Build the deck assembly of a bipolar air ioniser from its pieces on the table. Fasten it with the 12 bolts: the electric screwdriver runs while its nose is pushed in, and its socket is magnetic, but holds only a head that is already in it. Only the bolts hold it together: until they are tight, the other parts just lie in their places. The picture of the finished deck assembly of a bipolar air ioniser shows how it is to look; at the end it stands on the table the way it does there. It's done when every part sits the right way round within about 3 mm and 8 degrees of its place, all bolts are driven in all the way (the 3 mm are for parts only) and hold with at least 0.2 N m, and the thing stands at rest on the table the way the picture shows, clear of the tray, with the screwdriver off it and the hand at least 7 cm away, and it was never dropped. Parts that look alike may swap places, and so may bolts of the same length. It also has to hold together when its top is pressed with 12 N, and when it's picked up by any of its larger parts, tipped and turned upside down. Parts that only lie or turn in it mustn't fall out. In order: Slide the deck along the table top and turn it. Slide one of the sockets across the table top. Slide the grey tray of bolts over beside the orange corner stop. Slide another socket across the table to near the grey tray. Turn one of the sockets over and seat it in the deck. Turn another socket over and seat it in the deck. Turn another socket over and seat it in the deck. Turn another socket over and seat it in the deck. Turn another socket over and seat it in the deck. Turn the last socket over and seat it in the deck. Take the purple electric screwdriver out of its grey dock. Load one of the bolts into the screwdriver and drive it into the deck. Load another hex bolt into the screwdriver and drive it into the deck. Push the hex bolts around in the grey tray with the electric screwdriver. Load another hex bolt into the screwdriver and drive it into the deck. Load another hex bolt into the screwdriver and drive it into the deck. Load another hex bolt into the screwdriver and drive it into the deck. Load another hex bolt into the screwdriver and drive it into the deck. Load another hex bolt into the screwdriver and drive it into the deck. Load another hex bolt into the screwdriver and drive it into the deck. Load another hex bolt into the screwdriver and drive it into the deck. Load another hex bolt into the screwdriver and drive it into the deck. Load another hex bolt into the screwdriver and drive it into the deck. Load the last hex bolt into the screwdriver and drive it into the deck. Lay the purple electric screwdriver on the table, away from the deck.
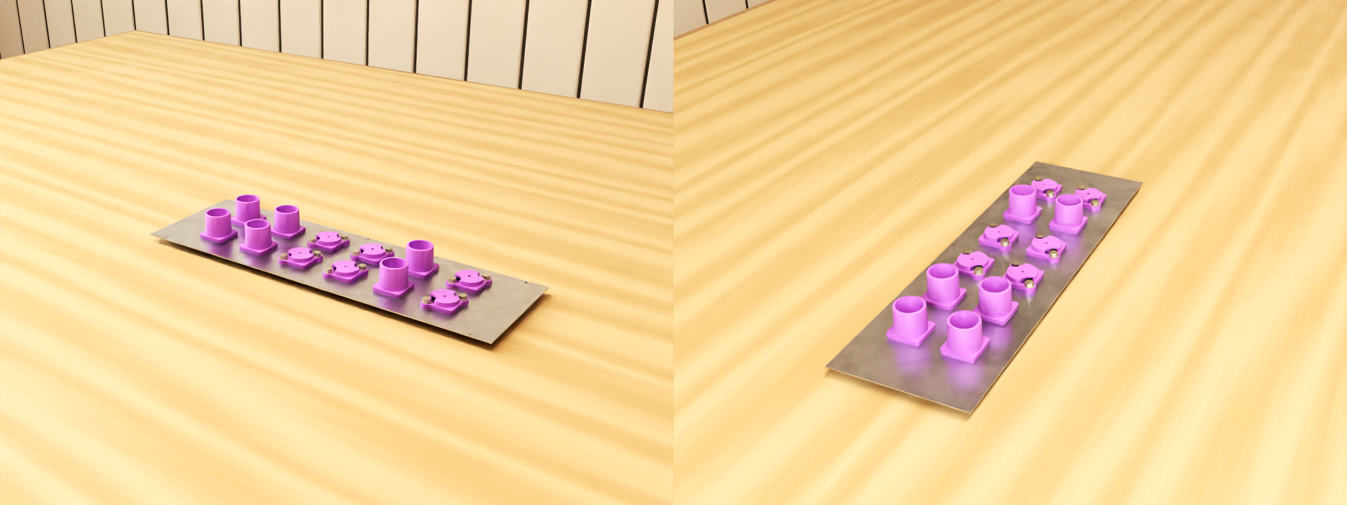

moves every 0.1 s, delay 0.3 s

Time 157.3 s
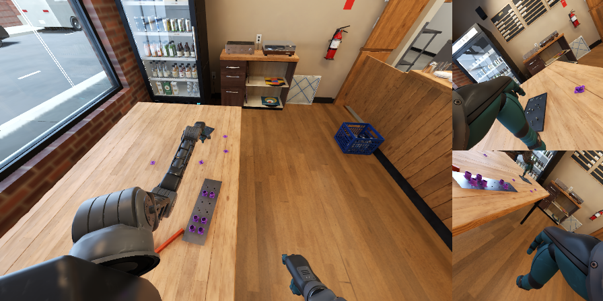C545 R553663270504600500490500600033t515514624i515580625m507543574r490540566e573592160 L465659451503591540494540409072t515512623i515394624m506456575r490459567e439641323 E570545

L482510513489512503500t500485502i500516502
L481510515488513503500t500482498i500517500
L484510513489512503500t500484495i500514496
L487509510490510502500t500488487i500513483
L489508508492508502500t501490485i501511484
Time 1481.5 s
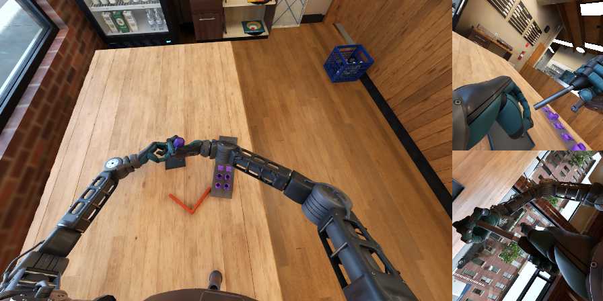C566 R445623318426485566436487424000t566595579i521530572m505527564r488529563e571616257 L438660315595530489484515402000t518460606i520450607m507455563r490457556e376623214 E507566

hold
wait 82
L499500500
R500497501 L492498502501503501500t500497498i500502498m500500502r500501501
R500492501 L485496503502506503500t500501499i499496500m500501506r500502505
R501483501498500495500 L489495504505511507500t500506501i499491501m500501509r500501507
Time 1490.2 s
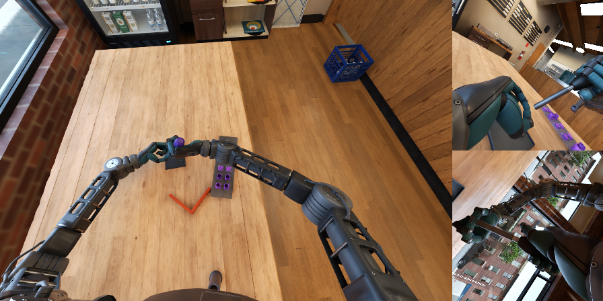C566 R445623318426485566436487424000t566595579i521530572m505527564r488529563e571616257 L438660315595529489484515402000t518460606i520450607m507455563r490457556e376623214 E507566

R505475501495501489500 L499496504507516511500i499491501m500501506r500501505
R520484505494502486500 L505497504507519512500t500505501r500501505
R536499508494502486500 L507497502507520512500t500502500m500500503
R545511509494501487500 L507497501508520512500
R546514509495501487500 L507498501508520513500
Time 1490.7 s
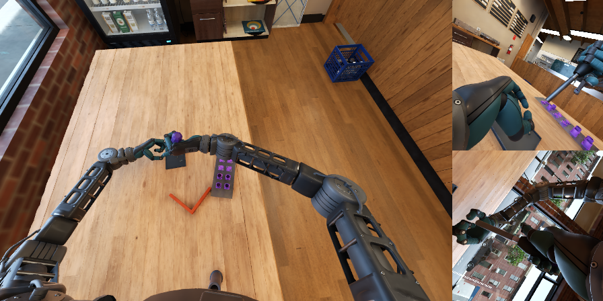C566 R448615319426498567433491426000t566595579i521530572m505527564r488529563e579604263 L435658316585544471459519411002t517465607i519440608m507457571r490459563e375619224 E507566

R546514510495501487500 L507497502508519513500
R546513510495501488500 L507497502508519512500
R544513509495501489500 L508498501508520512500
R539512508495501490500 L508498500508520512500
R525507505497501493500 L508498500508520511500
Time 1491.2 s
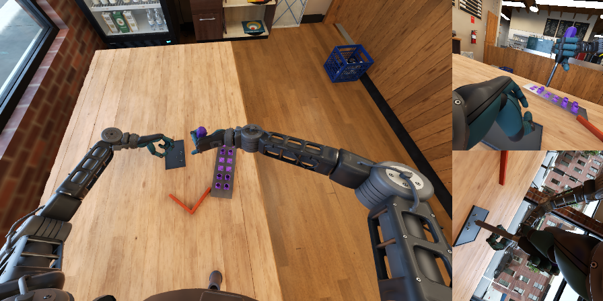C566 R473623323430521568430500428000t566595579i521530572m505527564r488529563e596586263 L437658316557567453426517435003t517466607i518440608m507457574r490459566e376615239 E507566

R509502502 L507498500509520510500
R500500500 L507500499509521508500e509493521
L508500499509522507500
L508501500509522505500
L508503499509522503500
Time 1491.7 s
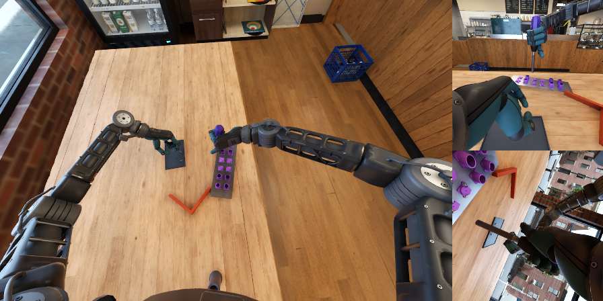C566 R487629331433530568430504429000t566595579i521530572m505527564r488529563e603581268 L442660321524583450405509470003t517466607i518440608m507457574r490459566e383614256 E507566

L507505498509522501500
L507505498509522499500
L507506499508522498500
L507507500508523497500
L506507499508523497500
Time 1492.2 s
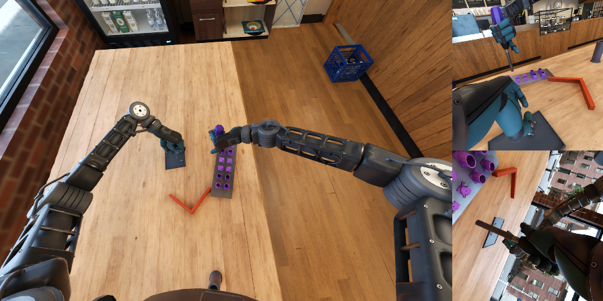C566 R485627325434530568429504429000t566595579i521530572m505527564r488529563e601579262 L443660315500592460401506513003t517466607i518440608m507457574r490459566e388612258 E507566

L505508498508523497500
L505510498507522497500
L505511499507522497500
L505511499508523497500
L505511499508523497500
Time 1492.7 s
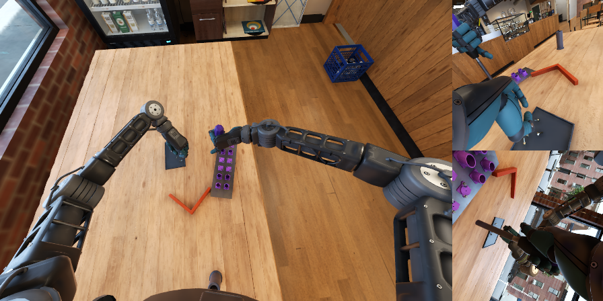C566 R485627325434530568429504429000t566595579i521530572m505527564r488529563e601579262 L446665315492597476416507554003t517466607i518440608m507457574r490459566e395612263 E507566

L504511499508521497500
L504510499507519497500
L503507499504512498500
hold
L500500500500501500500
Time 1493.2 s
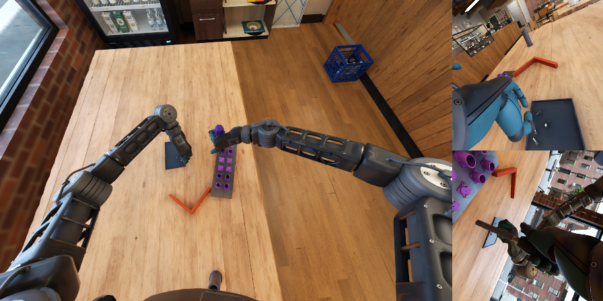C566 R485627325433530568429504429000t566595579i521530572m505527564r488529563e601579262 L449671315492599494444501583003t517466607i518440608m507457574r490459566e398613265 E507566

hold
hold
hold
hold
hold
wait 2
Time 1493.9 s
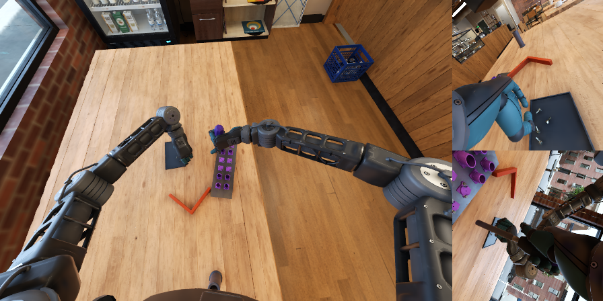C566 R485627325433530568429504429000t566595579i521530572m505527564r488529563e601579262 L449672315492600495448500585003t517466607i518440608m507457574r490459566e399613266 E507566

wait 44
L498501499
L497502498
L497502498501501500500
L497502498
L496502498500501500500
L496502498
L496502498500501500500
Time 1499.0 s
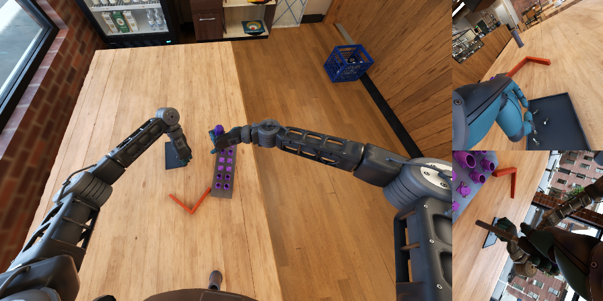C566 R485627325433530568429504429000t566595579i521530572m505527564r488529563e601579262 L448672314492600496449499586003t517466607i518440608m507457574r490459566e397613265 E507566

L497503498500502500500
L497503498
L498504499
L499504500
L500504500
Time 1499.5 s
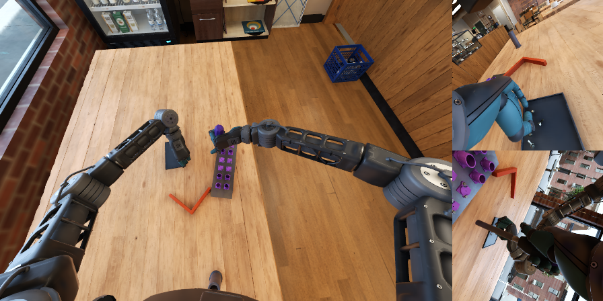C566 R485627325433530568429504429000t566595579i521530572m505527564r488529563e601579262 L446674313492600496451500587003t517466607i518440608m507457574r490459566e396613264 E507566

L500503500
L500503500
L500502500
L500502500
hold
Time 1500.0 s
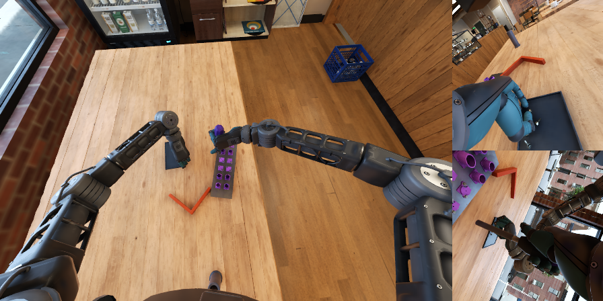C566 R485627325433530568429504429000t566595579i521530572m505527564r488529563e601579262 L446676313492600496451500587003t517466607i518440608m507457574r490459566e397614264 E507566

L500500500
hold
L500500501
hold
Li499500501
L500500500
Li499501500
hold
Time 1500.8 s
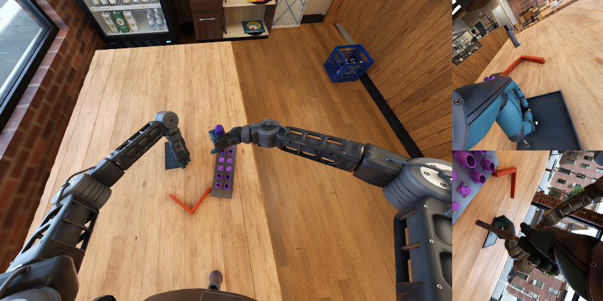C566 R485627325433530568429504429000t566595579i521530572m505527564r488529563e601579262 L446676313492600496451500587003t518466607i518440608m507457574r490459566e397614264 E507566

L500502500
L500503501t500496500i501506500
Li501505500
Lt500496500i501505500
L500502499i501505500
Li500504500
Lt500499500
Lt500500499i500501499
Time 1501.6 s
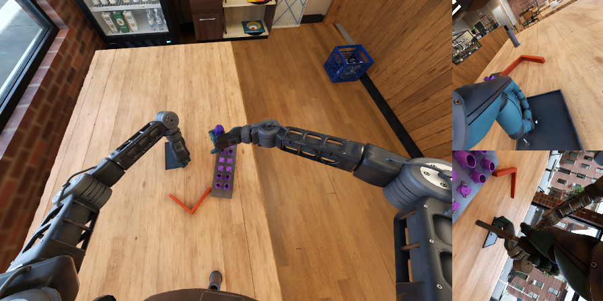C566 R487629331433530568430504429000t566595579i521530572m505527564r488529563e603581268 L448679319492600496451500587000t518462606i519446608m507457574r490459566e399616269 E507566

Lt501498498i501503498m500500498r500500499
Lt501496497i501504497m500500497r500500497
Lt501495498i501504498m500500497
Lt500495498m500500497r500500497
Lm500500497r500500497
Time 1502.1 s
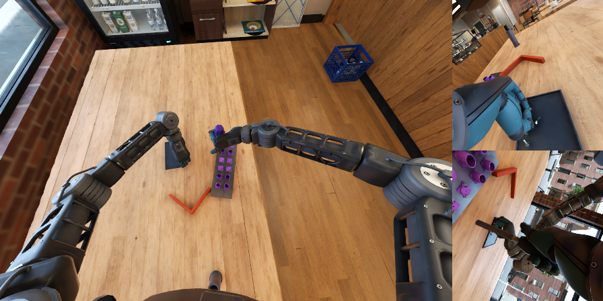C566 R485627325433530568429504429000t566595579i521530572m505527564r488529563e601579262 L446677313492600496451500587000t518462606i520448607m507457572r490459564e397614264 E507566

Lm500500497
Lm500500497r500500497
Lm500500497
Lm500500497r500499497
Lm500500497
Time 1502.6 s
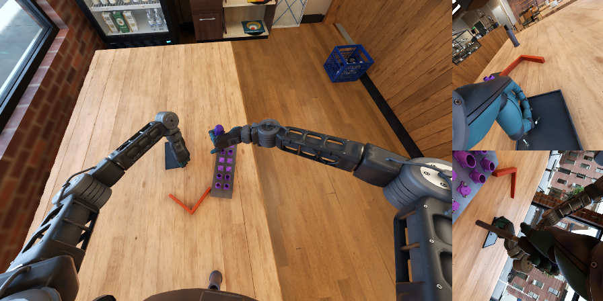C566 R485627325433530568429504429000t566595579i521530572m505527564r488529563e601579262 L446677313492600496451500587000t518461606i520448607m507457567r490459560e397614264 E507566

Lm500499498
Lr500499499
Lm500499499
Lr499499499
hold
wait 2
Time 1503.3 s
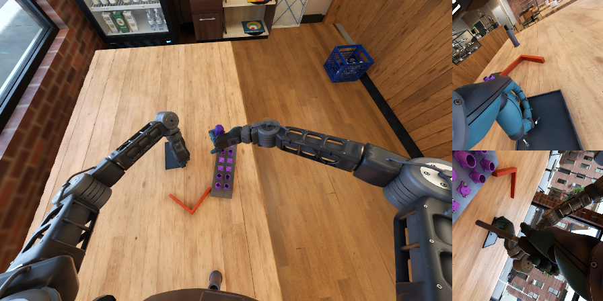C566 R485627325433530568429504429000t566595579i521530572m505527564r488529563e601579262 L446677313492600496451500587000t518461606i520448607m507455563r489457556e397614264 E507566

hold
L499494500500499500500
L499482501499496500500
L499478502497491501500i500505498e491488504
L498484502494484502500
L498491502493480503500
L499495501492478503500i501505497
L499496502492478503500
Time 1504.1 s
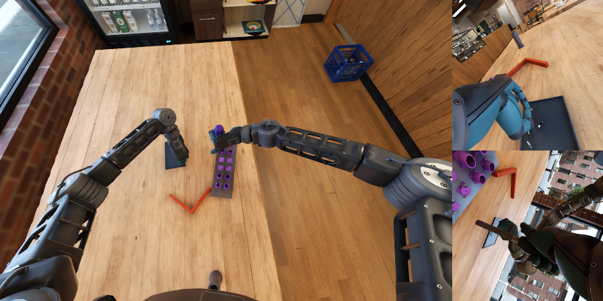C566 R485627326433530568429504429000t566595579i521530572m505527564r488529563e601579262 L445670313491599492443502582000t517461606i519449608m507455563r489457556e394611264 E507566

L497496503493478503500
L497496502493478503500
L497496501492478503500
L497496501492478503500e490498493
L497497502493478503500
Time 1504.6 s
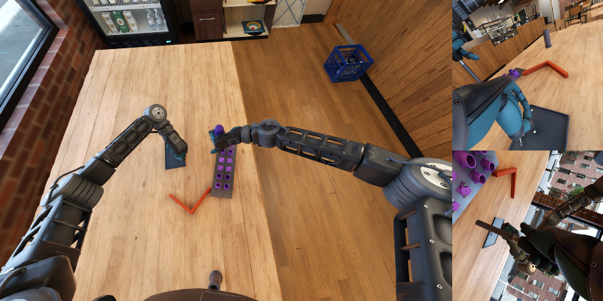C566 R485627326433530568429504429000t566595579i521530572m505527564r488529563e601579262 L444667314493596474414507551000t517461606i519449608m507455563r489457556e391611262 E507566

L497497502492478503500
L497496501490478503500
L497497501489479502500
L496497502489480501500
L496497502487480500500
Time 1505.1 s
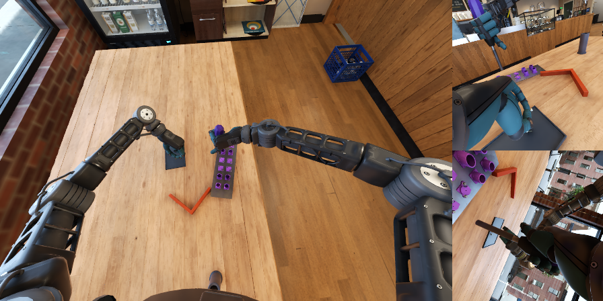C566 R487629331433530568430504429000t566595579i521530572m505527564r488529563e603581268 L445667319501591458401506510000t517461606i520449608m507455563r489457556e389613263 E507566

L496497502486481500500
R494494498501500503500 L495498502485482499500
R483483495503499509500 L495498502484483498500
R471479492505498513500 L494499501484484497500
R462482491507498515500 L494499501483484496500
